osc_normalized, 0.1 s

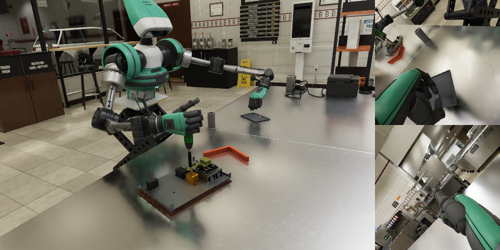R 612 -408 232, 49 87 6, 86 -50 11, 0, tips 66 95 80, 22 45 77, 5 43 76, -11 41 74, -29 45 75. L 555 326 30, 0 0 -100, 33 94 0, 3, tips 17 -34 107, 18 -61 108, 7 -43 75, -10 -41 66, -21 -39 60. Base. Camera 1034 -1159 484, -51 80 -32, 85 52 -6

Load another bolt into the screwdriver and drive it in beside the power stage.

[0.003, 0.000, -0.016, 0.000, 0.000, 0.000, 1.00, 0.000, 0.000, 0.000, 0.000, 0.000, 0.000, 0.000, 0.000, 0.000, 0.000, 0.000, 0.000, 0.000, 0.000, 0.000, 0.000, 0.000, 0.000, 0.000, 0.000, 0.000, 0.94, 0.000, 0.000, 0.000, 0.000, 0.000, 0.000, 0.000, 0.000, 0.000, 0.000, 0.000, 0.000, 0.000, 0.000, 0.000, 0.000, 0.000, 0.000]
